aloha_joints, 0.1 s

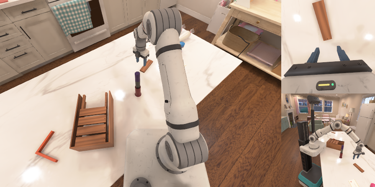R joints -14 50 80 -1 51 55, 676 146 108, -2 -2 -100, -65 -76 3, 58. Torso joints 502. Base. Head 0 58. Camera -7 150 759, 53 0 -85, 0 -100 0
[-0.240, 0.872, 1.397, -0.023, 0.897, 0.966, 0.53, 0.502, 0.000, 0.000, 0.000, 0.001, 1.010]

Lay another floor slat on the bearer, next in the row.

[-0.197, 0.953, 1.294, -0.018, 0.904, 0.856, 0.51, 0.502, 0.000, 0.000, 0.000, 0.001, 1.010]
